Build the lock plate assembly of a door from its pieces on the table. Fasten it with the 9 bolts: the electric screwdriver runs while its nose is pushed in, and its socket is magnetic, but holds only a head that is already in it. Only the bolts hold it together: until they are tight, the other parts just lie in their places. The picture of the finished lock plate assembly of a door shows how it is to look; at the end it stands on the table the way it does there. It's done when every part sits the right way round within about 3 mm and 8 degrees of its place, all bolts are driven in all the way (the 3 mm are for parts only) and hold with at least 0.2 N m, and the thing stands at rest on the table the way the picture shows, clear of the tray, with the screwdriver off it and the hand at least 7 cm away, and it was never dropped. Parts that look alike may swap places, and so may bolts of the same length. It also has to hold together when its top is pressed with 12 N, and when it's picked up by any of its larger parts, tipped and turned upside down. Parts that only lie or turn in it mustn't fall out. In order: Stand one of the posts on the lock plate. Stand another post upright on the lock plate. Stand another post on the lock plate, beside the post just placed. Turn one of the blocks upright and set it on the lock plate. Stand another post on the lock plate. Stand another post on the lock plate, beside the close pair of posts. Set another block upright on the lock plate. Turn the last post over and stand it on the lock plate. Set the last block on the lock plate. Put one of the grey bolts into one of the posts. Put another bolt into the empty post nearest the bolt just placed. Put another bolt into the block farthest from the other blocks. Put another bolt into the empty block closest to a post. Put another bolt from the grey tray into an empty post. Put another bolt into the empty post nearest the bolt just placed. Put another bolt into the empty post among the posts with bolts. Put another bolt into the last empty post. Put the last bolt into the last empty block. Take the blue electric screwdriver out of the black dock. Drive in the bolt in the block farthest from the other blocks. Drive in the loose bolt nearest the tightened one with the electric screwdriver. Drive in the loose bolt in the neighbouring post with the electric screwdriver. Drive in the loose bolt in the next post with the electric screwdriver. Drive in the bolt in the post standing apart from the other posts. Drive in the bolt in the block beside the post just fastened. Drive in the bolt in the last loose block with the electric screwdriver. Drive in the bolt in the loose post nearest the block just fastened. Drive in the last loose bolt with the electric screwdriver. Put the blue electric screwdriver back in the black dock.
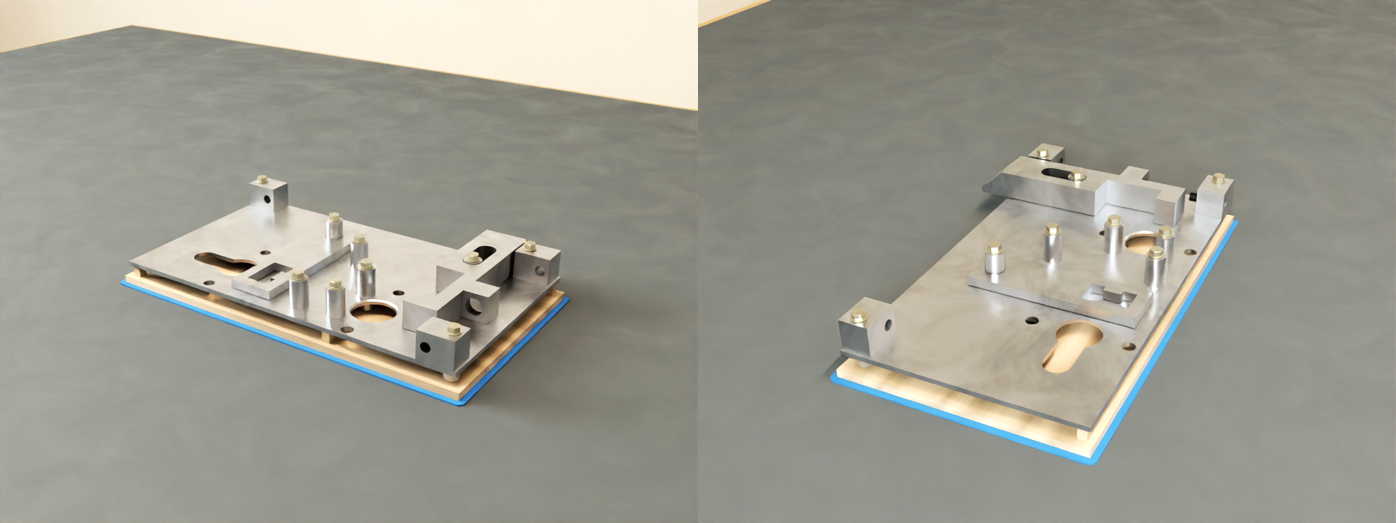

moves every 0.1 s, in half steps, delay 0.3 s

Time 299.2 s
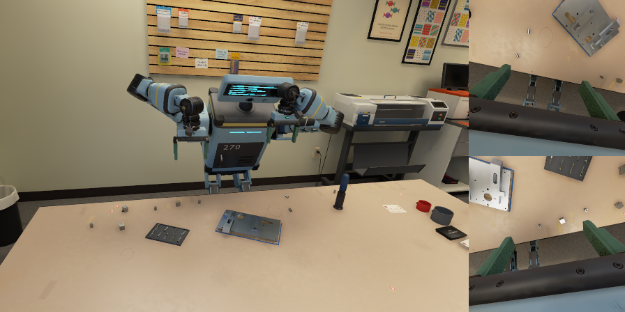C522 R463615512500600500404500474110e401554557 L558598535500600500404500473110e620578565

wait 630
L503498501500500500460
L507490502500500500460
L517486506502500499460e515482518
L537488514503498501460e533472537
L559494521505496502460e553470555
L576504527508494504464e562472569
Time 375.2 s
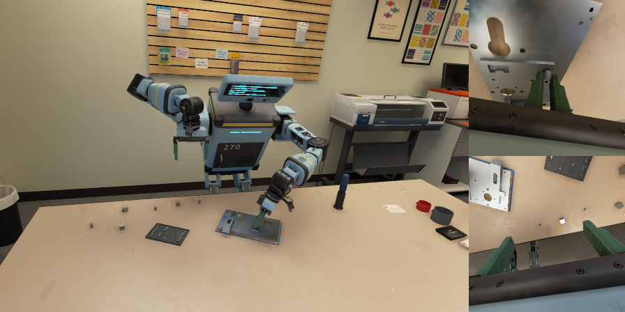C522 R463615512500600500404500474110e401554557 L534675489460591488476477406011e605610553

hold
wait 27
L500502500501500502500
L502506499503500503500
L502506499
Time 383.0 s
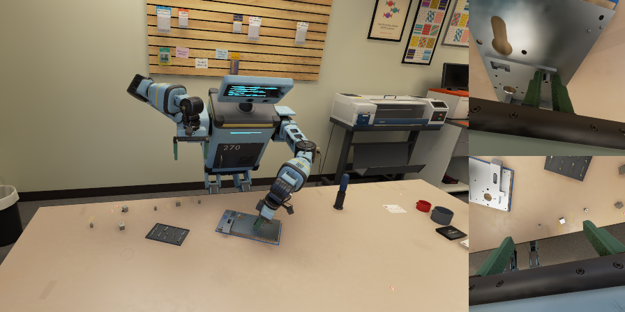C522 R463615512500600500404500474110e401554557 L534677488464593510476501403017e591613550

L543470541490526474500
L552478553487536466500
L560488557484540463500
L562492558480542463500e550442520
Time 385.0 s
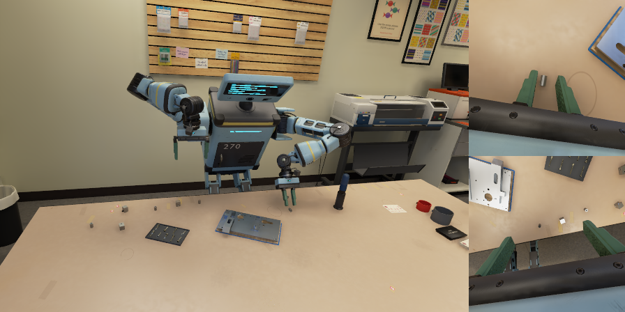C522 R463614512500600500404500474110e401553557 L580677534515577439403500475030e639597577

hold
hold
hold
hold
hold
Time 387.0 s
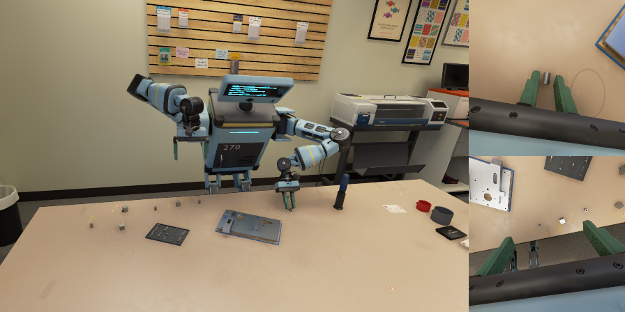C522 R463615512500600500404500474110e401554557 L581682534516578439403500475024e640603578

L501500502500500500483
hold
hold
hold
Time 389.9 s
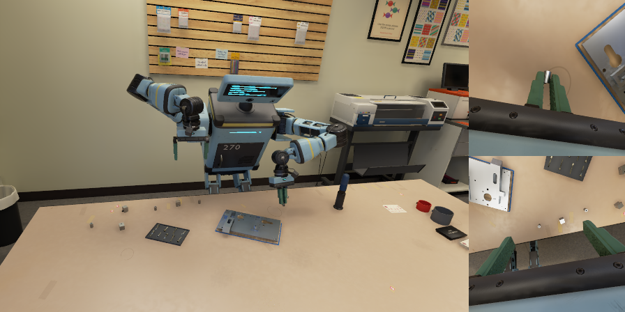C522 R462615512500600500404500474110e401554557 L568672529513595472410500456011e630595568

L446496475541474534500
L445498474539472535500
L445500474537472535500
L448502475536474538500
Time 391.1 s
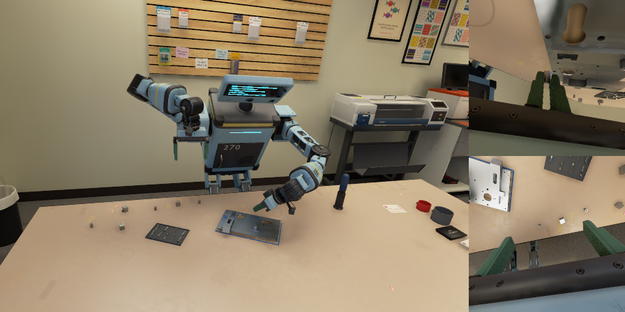C522 R463615512500600500404500474110e401554557 L534672513437569537449500414011e610622557

hold
hold
hold
hold
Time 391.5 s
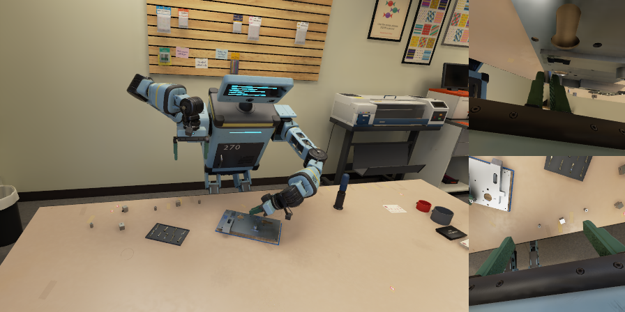C522 R463615512500600500404500474110e401554557 L531674512432564536452500412011e607625557

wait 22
L500502500
L502508499
L502512499
L500512500
L499510503
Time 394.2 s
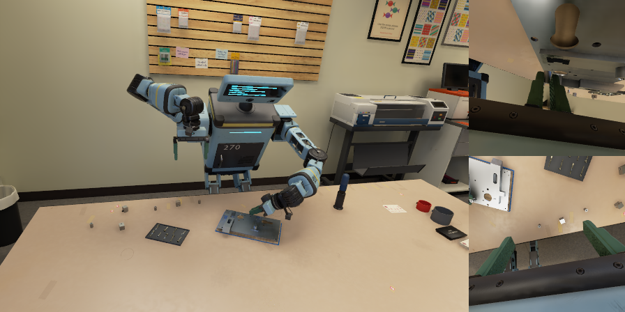C522 R463615512500600500404500474110e401554557 L531674512433564536452500412011e607625557

hold
L500504500
hold
L498504501
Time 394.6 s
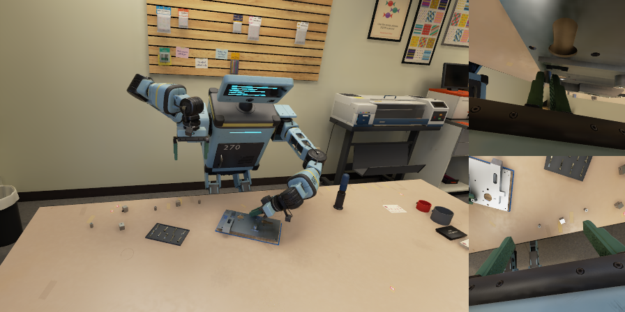C522 R463615512500600500404500474110e401554557 L531677512433564536452500412011e606627557

hold
L500500500
hold
hold
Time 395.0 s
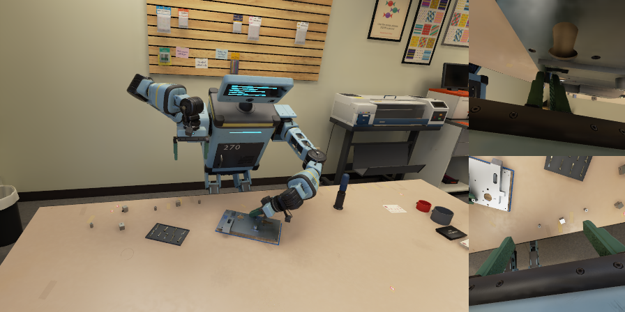C522 R463615512500600500404500474110e401554557 L531677512433564536452500412011e606627557

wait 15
L500500500500500500515
L498500501500500500506
hold
L500500500
L500496500
L499486498
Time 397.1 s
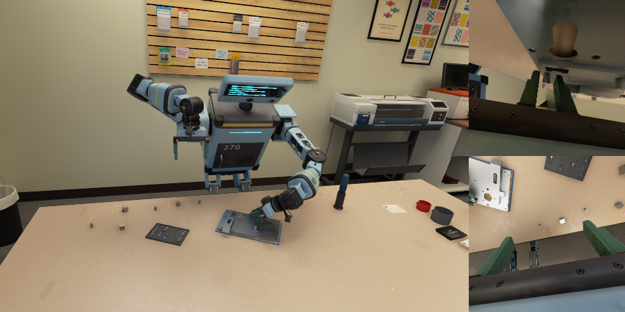C522 R463615512500600500404500474110e401554557 L531677512433564536452500412022e606627557

L504474500
L514460508500502500500
L529452519500504500513
L547454534499508498500
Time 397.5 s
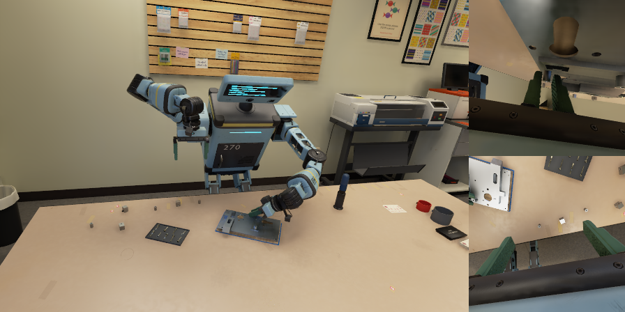C522 R463615512500600500404500474110e401554557 L531676512433564536452500412017e606626557

L563462549499512498500
L571472559499516498500e569476536
L576480561499516496500
L582486563499516496500
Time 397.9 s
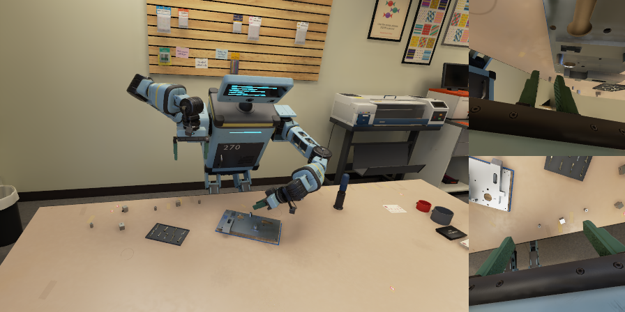C522 R463615512500600500404500474110e401554557 L537667516434565538450500414030e614622559

L583490563499516496500
L583498561499516496500
L582502559499516496500e551488551
L583506561499516498500
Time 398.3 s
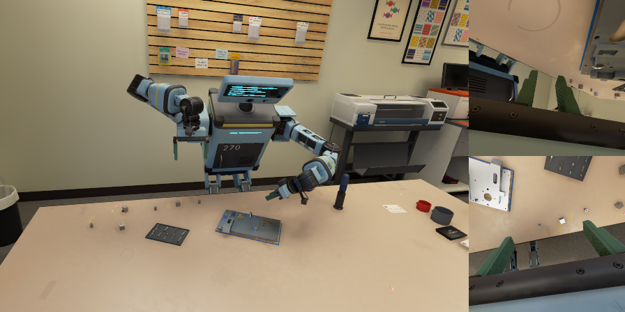C522 R463615512500600500404500474110e401554557 L553662529440567544441500420030e629618568

L580508560497516499500
L576512559497516497500
L569514553499514496500
L557518545501510497500e526494541
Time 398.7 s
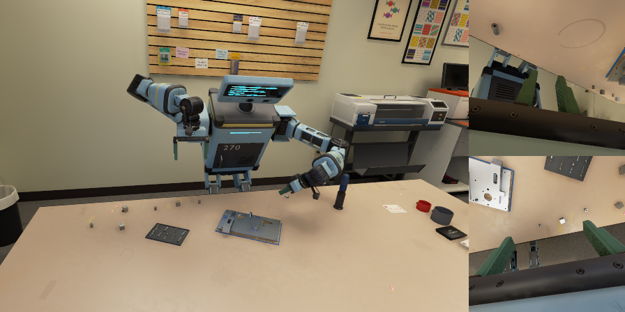C522 R463615512500600500404500474110e401554557 L571662542447569549432500427030e641616580

L542522531
L525520516500502500500
L512516508500502500500
L503508503
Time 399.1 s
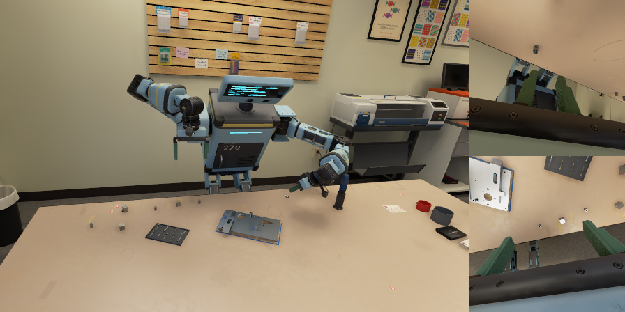C522 R463615512500600500404500474110e401554557 L586665553453571553425500434030e648615591

L500504500
hold
hold
hold
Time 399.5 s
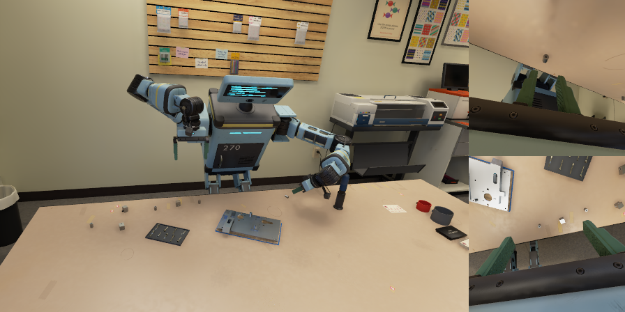C522 R463615512500600500404500474110e401554557 L589668556454571553424500435030e650616594

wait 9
L500500500500500500494
L500506506
L498514511
L494522517
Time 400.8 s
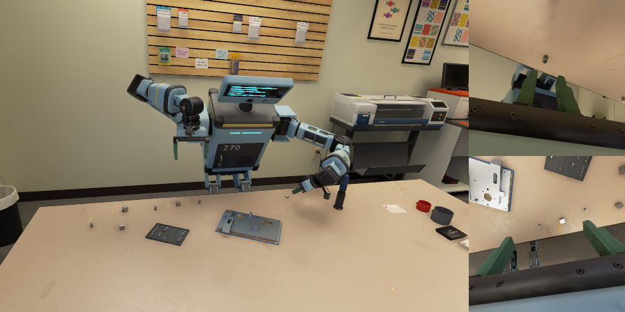C522 R463615512500600500404500474110e401554557 L589668556454571553424500435030e649616594

L486526520
L481534524
L478540527
L481534524
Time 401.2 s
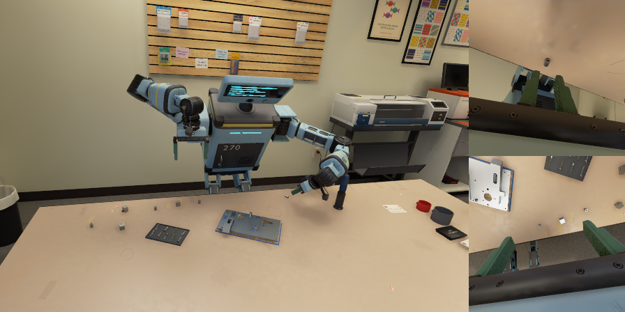C522 R463615512500600500404500474110e401554557 L588672558454571553424500435024e650617595

L486524518
L490516512
L493514509
L494510507
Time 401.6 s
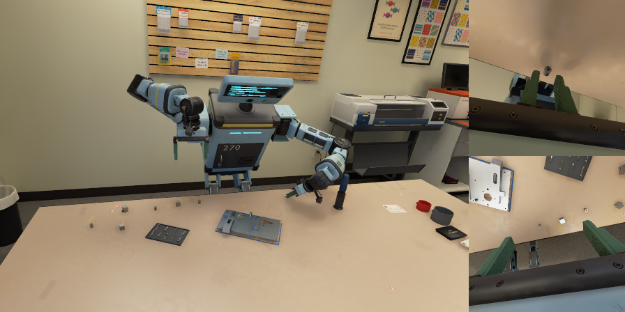C522 R463615512500600500404500474110e401554557 L584679563454571553424500435024e650621596

L495506504
L497504503
L499502503
hold
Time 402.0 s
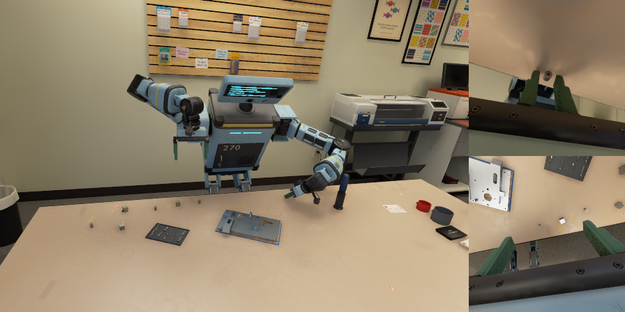C522 R463615512500600500404500474110e401554557 L582682565454571553424500435024e650622597

hold
L500500500500500500483
hold
hold
hold
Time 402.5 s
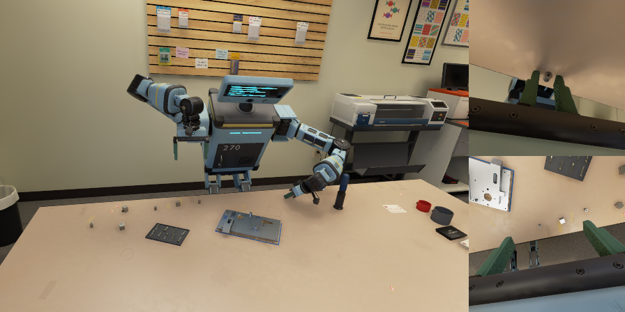C522 R463615512500600500404500474110e401554557 L582682566454571553424500435024e650622597

hold
L500500500500500500496
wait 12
L500494500
L499484498
L493470492497502497500
L482456486493502494500e496474484
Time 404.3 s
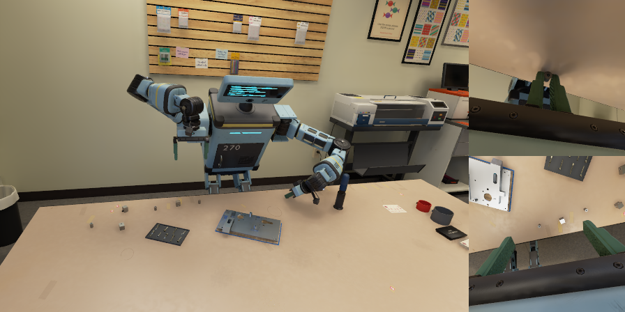C522 R463615512500600500404500474110e401554557 L582682566454571553424500435011e650622597

L463456471482506486500
L445464457469510475500
L434474450461514470500
L433478446456514469500
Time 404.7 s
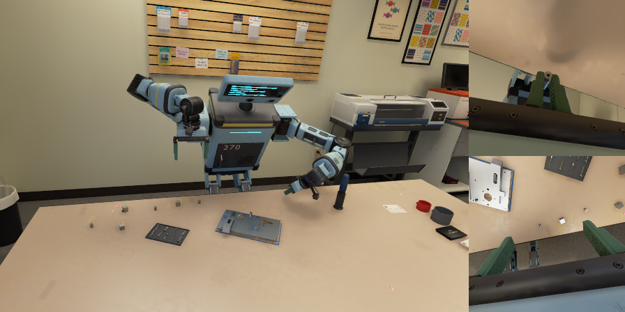C522 R463614512500600500404500474110e401554557 L579675563457575551424500435011e650619596

L436484443455514470500e444462420
L441486441453514471500
L441490439453516471500
L438496438451516472500
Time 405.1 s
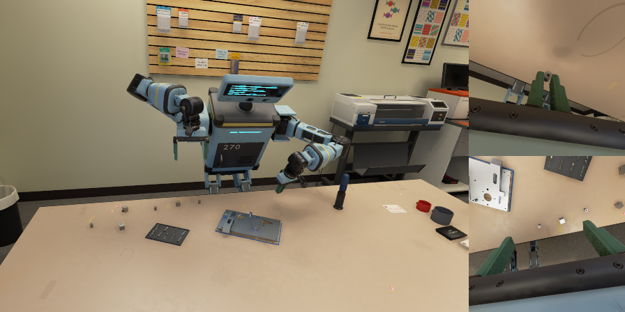C522 R463615512500600500404500474110e401554557 L566669552480594529417500444011e642613581

L434500439450514474500
L434500439450514476500
L434500437450516476500e406478448
L434502437449516479500
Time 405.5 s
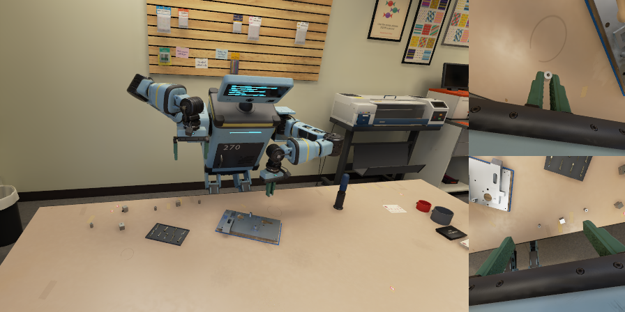C522 R463615512500600500404500474110e401554557 L552668539503600494411500454011e627606565

L433506435448514481500
L432512438449514483500e398502468
L438516444456512485500
L451520454468510489500
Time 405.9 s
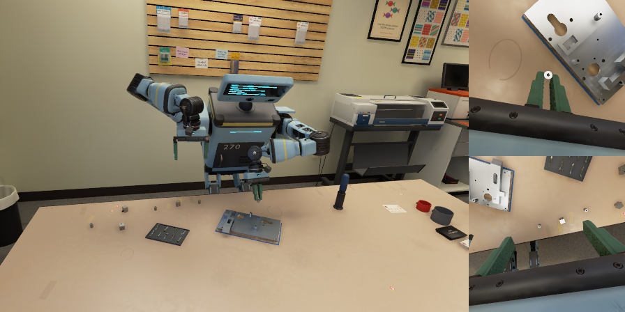C522 R463615512500600500404500474110e401553557 L538668526516589457407500464011e607602554

L469522469481506494500
L485524484
L497518493
hold
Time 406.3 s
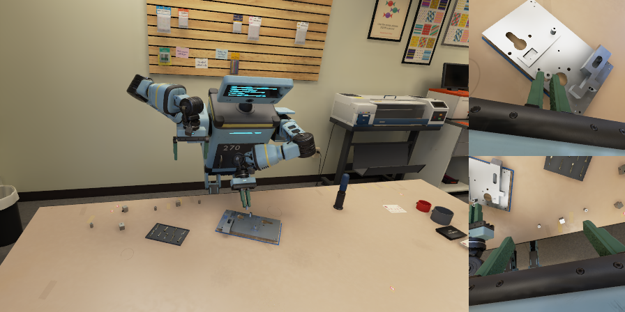C522 R462614512500600500404500474110e401554557 L525671515519571433404500472011e588604548

L502502499499500498500
L500500500
L500500500500500500500
hold
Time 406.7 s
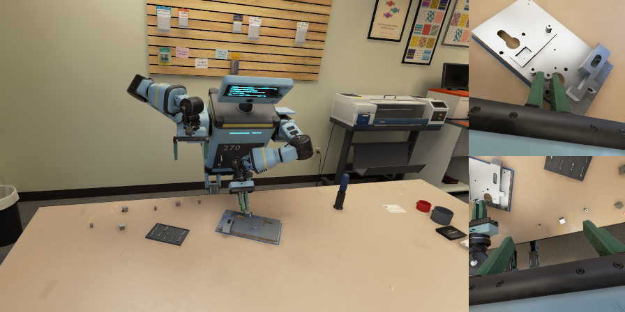C522 R463615512500600500404500474110e401554557 L524674513519570431404499472011e585606548

hold
hold
hold
hold
hold
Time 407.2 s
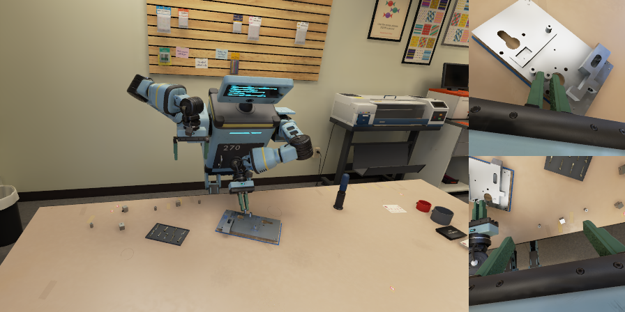C522 R463615512500600500404500474110e401554557 L524674513520570431404500472011e585606548

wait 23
L500506500502500499500
L502510499504500499500
L502512499
L500512500
L498510501
L498508501e494498500
L501506502
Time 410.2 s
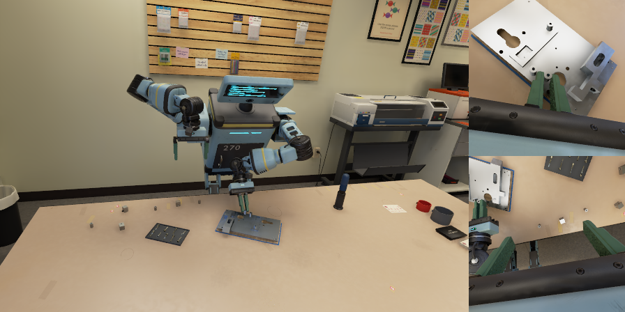C522 R463615512500600500404500474110e401554557 L524676513520571432404501472011e585607548

hold
L501504502
hold
hold
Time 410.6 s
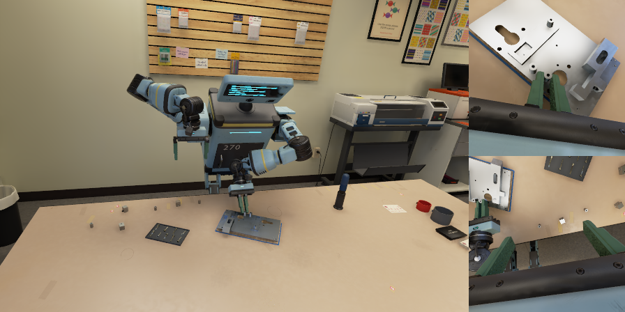C522 R463614512500600500404500474110e401554557 L524678513520571432404501472011e584608548

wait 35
L500502500500500500514
L500502500500500500506
hold
hold
